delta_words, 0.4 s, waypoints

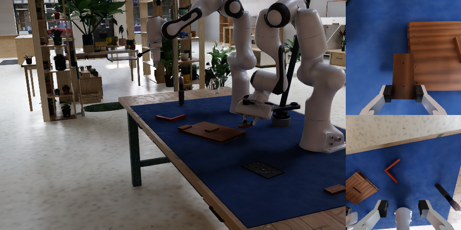R -115 280 2209, 0 100 0, -15 0 99, 50. L 375 538 1804, -47 77 -44, -69 0 72, 36. Camera 610, -1 26 97, 100 3 0

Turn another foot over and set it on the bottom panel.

R right 0 L left 20 down 24 away 24 ccw 1 close 6
